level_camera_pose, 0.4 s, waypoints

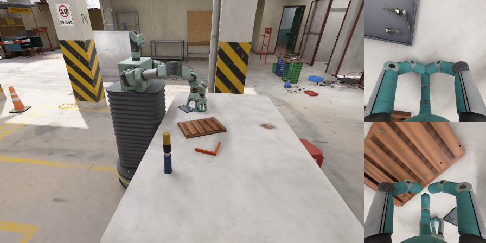R 87 601 1299, 0 99 -11, -55 9 83, 13, tips 0 -15 133, 12 7 132, -13 7 132. L 166 704 1523, 3 99 13, 23 -14 96, 0, tips 0 8 131, 7 -3 130, -7 -4 130. Base. Camera 702, 0 47 88, 100 0 0
R522650575500599489445509583013t500500500i500500500m500500500 L541676631503599513523486596000t500500500i500500500m500500500 B500500500

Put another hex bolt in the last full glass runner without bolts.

R523649576501600493445507583013 L541669629503599513523486596000t500498499i497501499m501500499
